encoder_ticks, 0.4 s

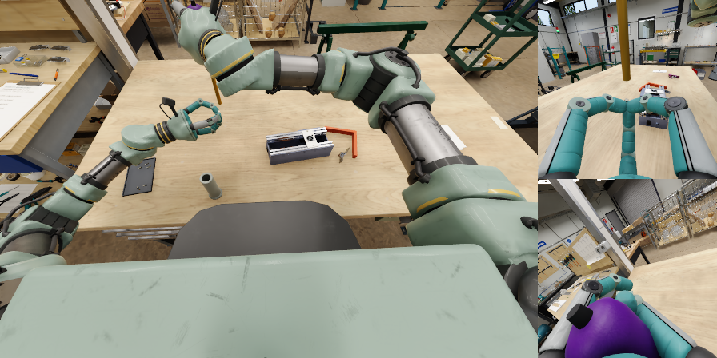R joints 87 8 -81 106 27 -81 -103, 607 158 396, 87 50 -3, 20 -40 -90, 10, tips 0 0 136, -14 -8 56, 18 -12 84. L joints 34 49 -44 101 -47 35 -156, 542 124 192, 40 -91 2, -82 -35 45, 0, tips 0 7 131, 7 -5 133, -8 -2 132. Torso joints 317. Base. Camera 93 -2 574, 49 -3 -87, -5 -100 0
3034,2138,1121,3257,2359,1123,874,10,0,0,136,-14,-8,56,18,-12,84,2439,2611,1553,3195,1517,2451,275,0,0,7,131,7,-5,133,-8,-2,132,317,0,0,2048

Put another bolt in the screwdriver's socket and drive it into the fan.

3036,2139,1122,3257,2367,1122,872,0,0,2,135,13,12,18,-21,0,22,2468,2775,1503,3224,1449,2518,346,0,0,6,131,3,-2,129,-3,-2,129,317,0,0,2048
